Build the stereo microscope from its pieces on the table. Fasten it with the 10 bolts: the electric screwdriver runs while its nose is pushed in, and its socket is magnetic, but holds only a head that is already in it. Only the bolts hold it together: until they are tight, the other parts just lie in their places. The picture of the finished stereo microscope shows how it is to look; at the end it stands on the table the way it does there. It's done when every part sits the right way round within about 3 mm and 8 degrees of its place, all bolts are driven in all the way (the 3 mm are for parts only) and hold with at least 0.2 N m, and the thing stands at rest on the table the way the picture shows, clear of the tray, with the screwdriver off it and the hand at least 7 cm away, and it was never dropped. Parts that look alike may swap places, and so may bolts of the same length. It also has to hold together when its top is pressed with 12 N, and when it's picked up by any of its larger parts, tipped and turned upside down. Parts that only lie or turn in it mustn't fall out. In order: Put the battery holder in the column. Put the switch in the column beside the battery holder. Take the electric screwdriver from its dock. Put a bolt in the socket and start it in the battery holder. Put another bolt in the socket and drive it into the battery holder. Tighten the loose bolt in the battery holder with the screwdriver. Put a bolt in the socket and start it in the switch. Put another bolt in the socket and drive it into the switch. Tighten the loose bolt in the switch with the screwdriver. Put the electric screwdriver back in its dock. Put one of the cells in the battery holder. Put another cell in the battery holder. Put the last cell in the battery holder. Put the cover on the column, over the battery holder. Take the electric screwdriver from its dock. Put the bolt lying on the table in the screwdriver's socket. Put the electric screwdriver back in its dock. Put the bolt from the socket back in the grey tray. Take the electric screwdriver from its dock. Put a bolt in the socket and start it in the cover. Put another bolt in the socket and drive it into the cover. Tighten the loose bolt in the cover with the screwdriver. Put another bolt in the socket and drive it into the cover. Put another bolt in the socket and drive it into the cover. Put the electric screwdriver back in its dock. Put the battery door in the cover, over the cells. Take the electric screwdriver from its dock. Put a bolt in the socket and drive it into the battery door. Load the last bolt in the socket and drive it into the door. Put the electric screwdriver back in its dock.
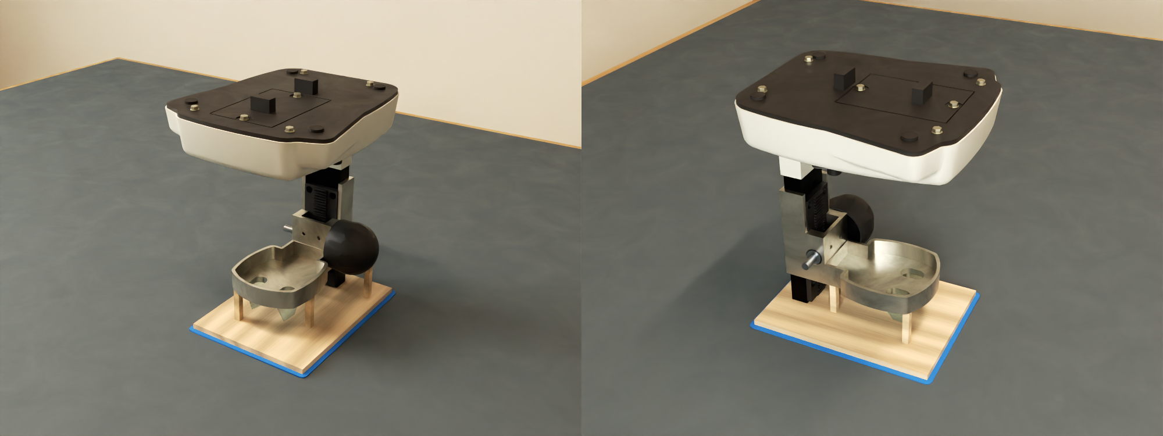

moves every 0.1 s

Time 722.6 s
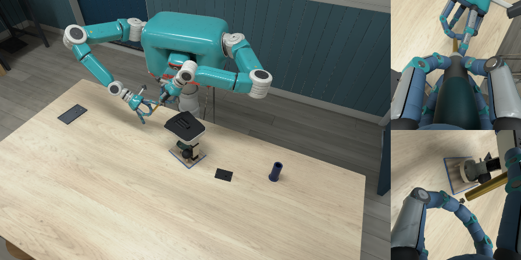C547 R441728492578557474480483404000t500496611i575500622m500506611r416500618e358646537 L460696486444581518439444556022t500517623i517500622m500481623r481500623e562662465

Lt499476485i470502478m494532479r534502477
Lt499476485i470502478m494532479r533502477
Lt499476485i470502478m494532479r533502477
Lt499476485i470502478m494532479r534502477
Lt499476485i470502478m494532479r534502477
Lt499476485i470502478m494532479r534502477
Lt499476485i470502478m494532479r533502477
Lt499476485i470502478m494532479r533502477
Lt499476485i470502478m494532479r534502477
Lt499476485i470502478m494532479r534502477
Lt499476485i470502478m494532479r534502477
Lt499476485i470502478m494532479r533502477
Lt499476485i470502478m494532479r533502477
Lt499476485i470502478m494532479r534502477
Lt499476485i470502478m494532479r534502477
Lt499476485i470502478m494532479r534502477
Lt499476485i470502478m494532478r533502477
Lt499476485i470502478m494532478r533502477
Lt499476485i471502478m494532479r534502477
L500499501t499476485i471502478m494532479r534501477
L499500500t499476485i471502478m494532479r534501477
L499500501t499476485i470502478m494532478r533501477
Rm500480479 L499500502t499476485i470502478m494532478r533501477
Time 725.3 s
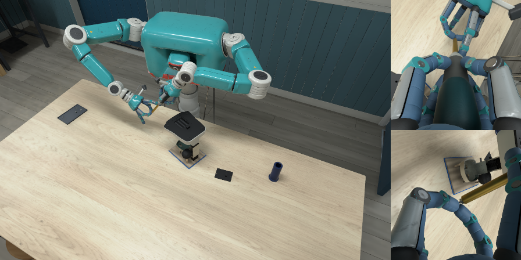C547 R441728492578557474480483404000t500496611i575500622m500506611r416500618e357646537 L459697486443580518438444555022t500517623i517500622m500481623r481500623e561663465

L501498503511483496500t499476485i471501479m494532479r534501477e501494500
L500498502519470494500t499476485i470501479m494532479r534501476
L500498502524463493500t499476485i470501479m494532479r534501476
L501498502525461493500t499476485i470501479m494532479r533501477
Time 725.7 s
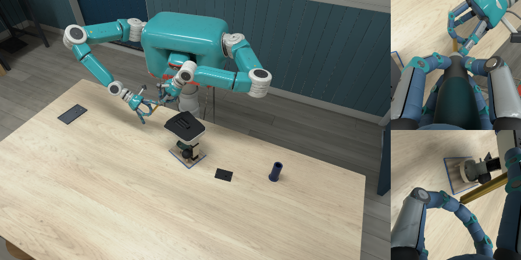C547 R441728492578557474480483404000t500496610i575500622m500506611r416500618e358646537 L459697486443581516420441513022t500517623i517500622m500481623r481500623e561661465

L501498503526461492500t499476485i470501479m494532479r533501477
L501498503526461492500t499476486i470501479m494532479r534501477
L500499502524464493500t499476485i470501479m494532479r534501476
L500499502520470495500t499476485i470501479m494532479r534501476
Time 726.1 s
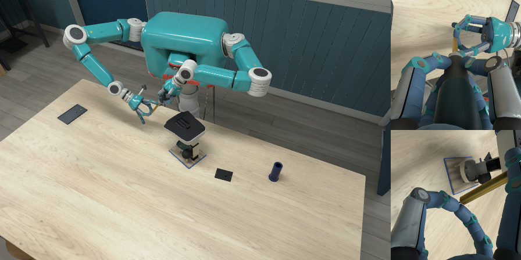C547 R441728492578557474480483404000t500496610i575500622m500506611r416500618e358646537 L460698487443581513426457447022t500517623i517500622m500481623r481500623e561659465

L500498501512482497500t499476485i470501479m494532479r533501477
Lt499476485i470501479m494532479r533501477
Rt500512489 L500498501501499500500t499476485i470501479m494532479r533501477
Lt499476485i471501479m494532479r534501477
Lt499476485i471501479m494532479r534501477
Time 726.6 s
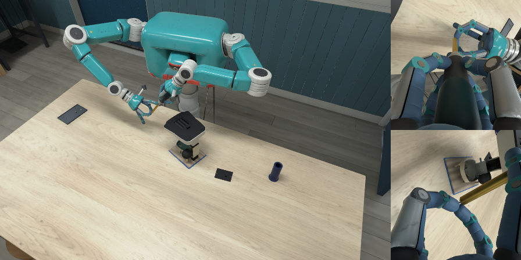C547 R441728492578557474480483404000t500496610i575500622m500506611r416500618e358646537 L460698487443582513435466432022t500517623i517500622m500481623r481500623e561659465

Lt499476485i471501479m494532479r534501477
Lt499476485i470501479m494532479r533501477
Lt499476485i470501479m494532479r533501477
Lt499476485i471501479m494532479r533501477
Lt499476485i471501479m494532479r533501477
Lt499476485i471501479m494532479r533501477
Lt499476485i471501479m494532479r533501477
Lt499476485i471501479m494532479r534501477
Lt499476485i471501479m494532479r534501477
Lt499476485i471501479m494532479r533501477
Lt499476485i471501479m494532479r533501477
Lt499476485i471501479m494532479r533501477
Lt499476485i471501479m494532479r534501477
Lt499476485i471501479m494532479r534501477
Lt499476485i471501479m494532478r533501477
Lt499476485i471501479m494532478r533501477
Lt499476485i471501479m494532478r533501477
Lt499476485i471501479m494532479r534501477
Lt499476485i471501479m494532479r534501477
Lt499476485i471501479m494532478r533501477
Lt499476485i471501479m494532478r533501477
Lt499476485i471501479m494532478r533501477
Lt499476484i471501479m494532478r534501476
Lt499476484i471501479m494532478r534501476
Lt499476485i471501479m494532478r533501477
Lt499476485i471501479m494532478r533501477
Lt499476485i471501479m494532478r533501477
Lt499476485i471501479m494532478r534501476
Lt499476485i471501479m494532478r534501476
Lt499476485i471501479m494532478r533501477
Lt499476485i471501479m494532478r533501477
Lt499476485i471501479m494532478r533501477
Lt499476485i471501479m494532478r534501476
Lt499476485i471501479m494532478r534501476
Lt499476485i471501479m494532478r533501477
Lt499476485i471501479m494532478r533501477
Lt499476485i471501479m494532478r533501477
Lt499476485i471501479m494532478r534501476
Lt499476485i471501479m494532478r534501476
Lt499476485i471501479m494532478r533501477
Lt499476485i471501479m494532478r533501477
Lt499476485i471501479m494532478r533501476
Rm500479478 Lt499476485i471501479m494532478r534501476
Lt499476485i471501479m494532478r533501476
Lt499476485i471501479m494532478r533501477
Lt499476485i471501479m494532478r533501477
Lt499476485i471501479m494532478r533501476
Lt499476485i471501479m494532478r534501476
Lt499476485i471501479m494532478r533501476
Lt499476485i471501479m494532478r533501477
Lt499476485i471501479m494533478r533501477
Lt499476485i471501479m494533478r534501476
Lt499476485i471501479m494533478r534501476
Lt499476485i471501479m494533478r533501476
Lt499476485i471501479m494533478r533501477
Lt499476485i471501480m494533478r533501477
Lt499476485i471501479m494533478r534501476
Lt499476485i471501479m494533478r534501476
Lt499476485i471501479m494533478r533501476
Lt499476485i471501480m494533478r533501477
Rt500512490 Lt499476485i471501480m494533478r533501477
Lt499476485i471501479m494533478r534501476
Lt499476485i471501479m494533478r534501476
Lt499476485i471501479m494533478r533501476
Lt499476485i471501480m494533478r533501477
Lt499476485i471501480m494533478r533501477
Lt499476485i471501479m494533478r534501476
Lt499476485i471501480m494533478r534501476
Lt499476485i471501479m494533478r533501476
Lt499476485i471501480m494533478r533501477
Lt499476485i471501480m494533478r533501477
Lt499476485i471501480m494533478r534501476
Lt499476485i471501480m494533478r534501476
Lt499476485i471501479m494533478r533501476
Lt499476485i471501480m494533478r533501477
Lt499476485i471501480m494533478r533501477
Lt499476485i471501480m494533478r534501476
Rt500511491m500481480 Lt499476485i471501480m494533478r534501476
Rt500505496m500490492 Lt499476485i471501480m494533478r534501476
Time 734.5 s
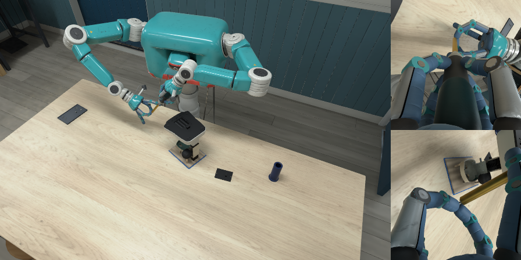C547 R441728492578557474480483404000t500496611i575500622m500506611r416500618e358646537 L460698487443582513435466432022t500517623i517500622m500481623r481500623e561659465

Rt500499500m500501500 Lt499476485i471501480m494533478r533501477
Rt500498500m500502500 Lt499476485i471501480m494533478r533501477
Rt500497500m500503500 Lt499476485i471501480m494533478r534501476
Rt500496500m500505500 Lt499476485i471501480m494533478r534501476
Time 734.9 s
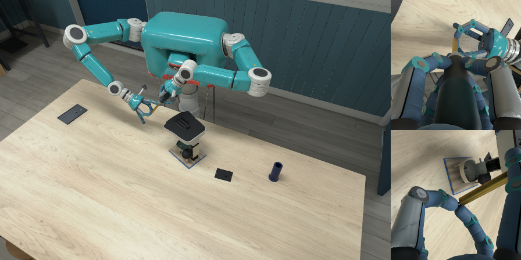C547 R441728492578557474480483404001t500493611i575500622m500508611r416500618e358646537 L460698487443582513435466432022t500517623i517500622m500481623r481500623e561659465

Rt500493500i508500496m500505500r495500497 Lt499476485i471501480m494533478r534501476
R500499501i512500494 Lt499476485i471501480m494533478r533501477
Ri513500492r491500493 Lt499476485i471501480m494533478r533501477
Ri510500493r492500493 Lt499476486i471501480m494533478r533501477
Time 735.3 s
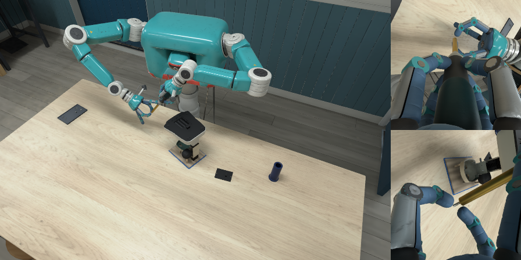C547 R441728492578557474480483404012t500487611i588500616m500512611r410500614e358646537 L460698487443581513435466432022t500517623i517500622m500481623r481500623e561660465

L501497501t499476485i471501480m494533478r534501476
R500498501i505500496r495500496 L502496501t499476485i471501480m494533478r534501476
R499497501 L503495501t499476485i471501480m494533478r533501477
R493493502 L506489499t499476485i471501480m494533478r533501477
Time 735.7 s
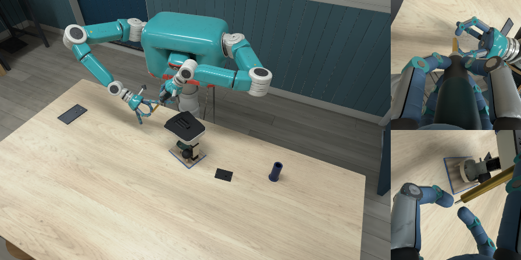C547 R441728492578557474480483404012t500487611i589500615m500512611r404500609e358646537 L460698487443581513435466432022t500517623i517500622m500481623r481500623e561659465

R486488504 L509482497499502499500t499476485i471501480m494533478r533501477
R477481508i504500497 L509475492492511496500t499476485i471501480m494533478r534501476
R470475512e493471524 L507470485484522493500t499476485i471501480m494533478r534501476
R469475512 L504465480480531489500t499476485i471501480m494533478r534501477
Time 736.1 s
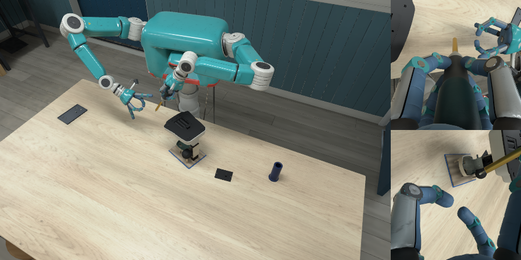C547 R431721495578557474480483404012t500487611i591500613m500512611r404500609e355637544 L464689483450586512423463448022t500517623i517500622m500481623r481500623e561652466

R473479511i503500497 L503463478478537487500t499476485i471501480m494533478r533501477
R483486507i503500497 L502466478479541486500t499476485i471501480m494533478r533501477
R494493503i503500497 L500470478482543485500t499476484i471501480m494533478r534501476
L499479478485544484500t499476485i471501480m494533478r534501476
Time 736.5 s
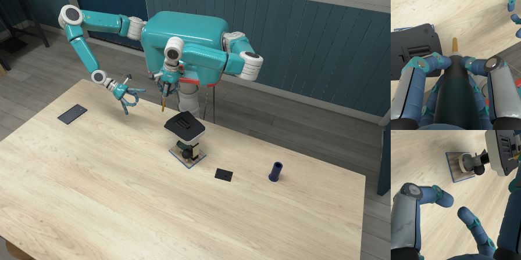C547 R423715498578557474480483404012t500487611i592500612m500512611r404500609e354630551 L465674471479598506404478520022t500517623i517500622m500481623r481500623e549641467

L500488479488544484500t499476485i471501480m494533478r534501476
L500497484492534487500t499476485i471501480m494533478r533501477
L500502490495522492500t499476485i471501480m494533478r533501477
L500503495497511496500t499476485i471501480m494533478r534501476
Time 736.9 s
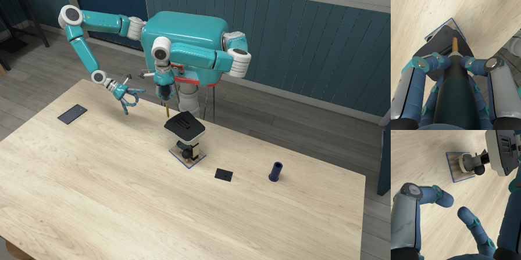C547 R423715498578557474480483404012t500487611i592500612m500512611r404500609e354630551 L465674465497600502419496559022t500517623i517500622m500481623r481500623e537639468

Lt499476485i471501480m494533478r534501476
R500498501 Lt499476485i471501480m494533478r534501476
Lt499476485i471501480m494533478r533501477
Lt499476485i471501480m494533478r533501477
Lt499476485i471501480m494533478r534501476
Lt499476485i471501480m494533478r534501476
Lt499476485i471501480m494533478r534501476
Lt499476485i471501480m494533478r533501477
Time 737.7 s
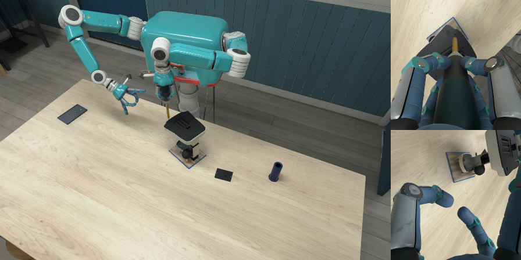C547 R423715498578557474480483404012t500487611i592500612m500512611r404500609e354630551 L465675465498600501421498561022t500517623i517500622m500481623r481500623e537639468

Lt499476485i471501480m494533478r533501477
R499498499500501500500 Lt499476485i471501480m494533477r534501476
R494499492502506500500 Lt499476485i471501480m494533478r534501476
R487501481505514499500 Lt499476485i471501480m494533478r534501476
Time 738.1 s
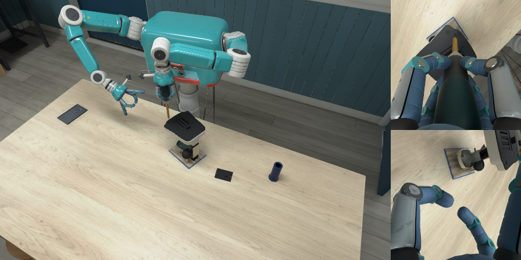C547 R422715496577557472476484404012t500487611i592500612m500512611r404500609e354630551 L465675465498600501421498561022t500517623i517500622m500481623r481500623e537639468

R477504471508523499500e494509504 Lt499476485i471501480m494533478r533501477
R466505463510532497500 Lt499476485i471501480m494533477r533501476
R453506458513540495500 Lt499476485i471501480m494533477r534501476
R439508456515547492500 Lt499476485i471501480m494533478r534501476
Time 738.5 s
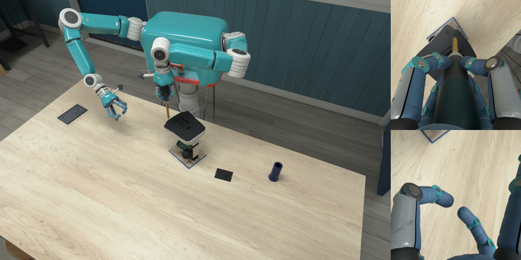C547 R404719477557561446429503429012t500487611i592500612m500512611r404500609e351634552 L465674465498600501421498561022t500517623i517500622m500481623r481500623e537639468

R426509459517554489500 Lt499476485i471501480m494533477r533501476
R413511468518560485500 Lt499476485i471501480m494533477r533501476
R403513481518565481500e486522517 Lt499476485i471501480m494533477r533501476
R395516497517570478500 Lt499476485i471501480m494533478r534501476
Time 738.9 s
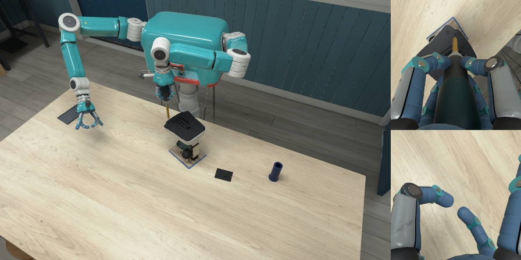C547 R364725464514571430407534516012t500487611i592500612m500512611r404500609e347641557 L465674465498600501421498561022t500517623i517500622m500481623r481500623e537639468

R393517514515573476500 Lt499476485i471501480m494533478r534501476
R399518532514573474500 Lt499476485i471501480m494533477r533501476
R409517547512574473500 Lt499476485i471501480m494533477r533501476
R423515557510573474500e493512518 Lt499476485i471501480m494533477r533501476
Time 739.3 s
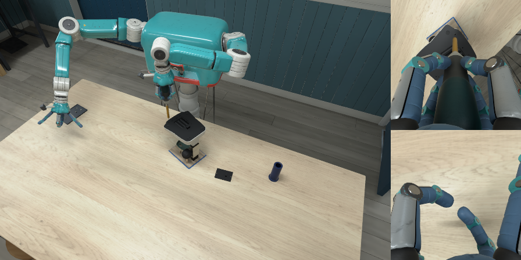C547 R322734480478586454491545589012t500487611i592500612m500512611r404500609e342649565 L465674465498600501421498561022t500517623i517500622m500481623r481500623e537639468

R436513564509570475500 Lt499476485i471501480m494533477r534501476
R452510564508565477500e495511518 Lt499476485i471501480m494533477r534501476
R466506561507560479500 Lt499476485i471501480m494533477r534501476
R478502555506553481500e497508516 Lt499476485i471501480m494533477r533501476
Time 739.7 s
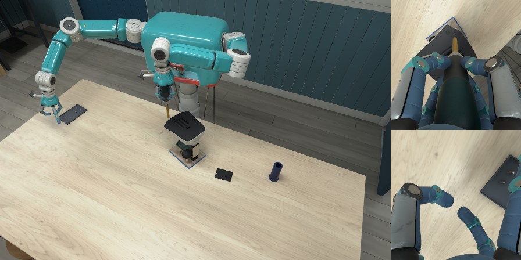C547 R303739507482597487579523557012t500487611i592500612m500512611r404500609e340654573 L465675465498600501421498561022t500517623i517500622m500481623r481500623e537639468

R486497547505545484500 Lt499476485i471501480m494533477r533501476e501497501
R491496540505538486500e498505512 Lt499476485i471501480m494533477r533501476
R494494529504530489500 Lt499476485i471501480m494533477r534501476
R498497522503521492500 Lt499476485i471501480m494533477r534501476
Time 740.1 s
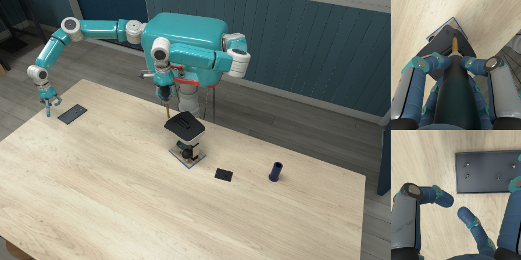C547 R300738523498600499600503509012t500487611i592500612m500512611r404500609e339656578 L465675465498600501421498561022t500517623i517500622m500481623r481500623e537639469

R499495511502512496500 Lt499476485i471501480m494533477r533501476
R500497506501505498500 Lt499476485i471501481m494533478r533501477
Lt499476485i472501480m494533477r533501476
Lt499476485i472501480m494533477r534501476
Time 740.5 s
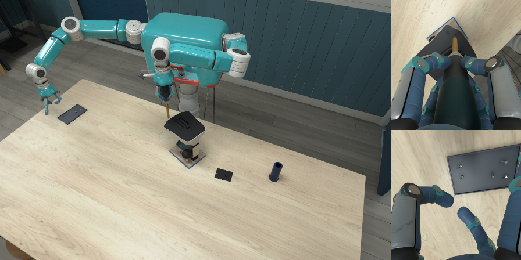C547 R299737525500600500600500501012t500487611i592500612m500512611r404500609e339656579 L465674465498600501421498561022t500517623i517500622m500481623r481500623e537639469

Lt499476485i471501481m494533478r534501476
Lt499476485i471501480m494533477r534501476
Lt499476485i471501480m494533477r534501476
Lt499476485i471501480m494533477r533501476
Lt499476485i471501480m494533477r533501476
Lt499476485i471501480m494533477r534501476
Lt499476485i472501481m494533478r534501476
Lt499476485i472501480m494533477r534501476
Lt499476485i471501480m494533477r534501476
Lt499476485i471501480m494533477r534501476
Lt499476485i472501480m494533477r534501476
Lt499476485i472501480m494533477r533501476
Lt499476485i472501480m494533477r534501476
Lt499476485i472501481m494533478r534501476
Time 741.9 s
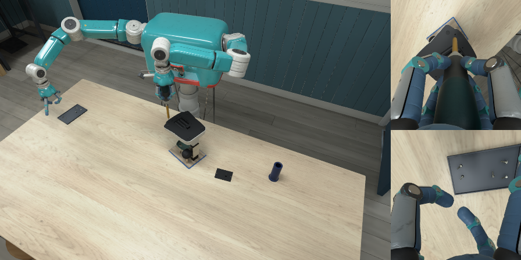C547 R299737525500600500600500502012t500487611i592500612m500512611r404500609e339656579 L465675465498600501421498561022t500517623i517500622m500481623r481500623e537639469

L500500501t499476485i472501481m494533478r534501476
L498504501t499476485i472501480m494533477r534501476
L497506500501500499500t499476485i471501480m494533477r534501476
L497505500t499476485i472501481m494533478r534501476
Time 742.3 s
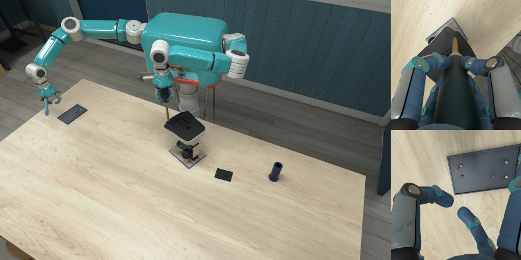C547 R299737525500600500600500502012t500487611i592500612m500512611r404500609e339656579 L464677464499600502421498561022t500517623i517500622m500481623r481500623e536640468

L498502500t499476485i472501480m494533477r534501476
Lt499476485i472501480m494533477r534501476
L501497501t499476485i472501481m494533478r534501476
Lt499476485i472501481m494533478r534501476
Lt499476485i472501481m494533478r534501476
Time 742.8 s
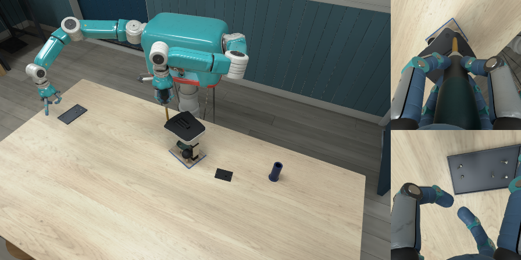C547 R299737525500600500600500502012t500487611i592500612m500512611r404500609e339656579 L464678464499600502421498561022t500517623i517500622m500481623r481500623e535641468

Lt499476485i472501481m494533478r534501476
Lt499476485i472501481m494533478r534501476
Lt499476485i472501481m494533478r534501476
Lt499476485i472501481m494533478r534501476
Lt499476485i472501481m494533478r534501476
Lt499476485i472501481m494533478r534501476
Lt499476485i472501481m494533478r534501476
Lt499476485i472501481m494533478r534501476
Lt499476485i472501481m494533478r534501476
Lt499476485i472501481m494533478r534501476
Lt499476485i472501481m494533478r534501476
Lt499476485i472501481m494533478r534501476
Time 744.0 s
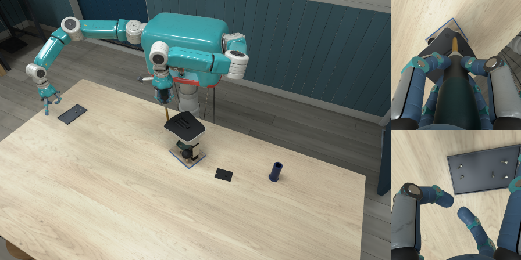C547 R299737525500600500600500502012t500487611i592500612m500512611r404500609e339656579 L464678464499600502421498561022t500517623i517500622m500481623r481500623e535641468

Lt499476485i472501481m494533478r534501476
Lt499476485i472501481m494533478r534501476
L501499501t499476485i472501481m494533478r534501476
L502501501t499476485i472501481m494533478r534501476
L502502500t499476485i472501481m494533478r534501476
